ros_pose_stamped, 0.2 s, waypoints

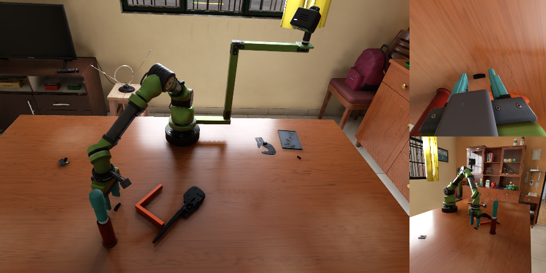R 427 -242 39, 0 0 -100, -95 31 0, 49. Camera 1037 26 797, -79 7 -61, 4 100 5
pose: {position: {x: 0.4270, y: -0.2420, z: 0.0395}, orientation: {x: 0.588, y: -0.809, z: -0.001, w: 0.002}}
gripper: {position: 0.0493}

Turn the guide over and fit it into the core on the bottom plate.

pose: {position: {x: 0.4271, y: -0.2372, z: 0.0338}, orientation: {x: 0.592, y: -0.806, z: 0.001, w: 0.001}}
gripper: {position: 0.0453}
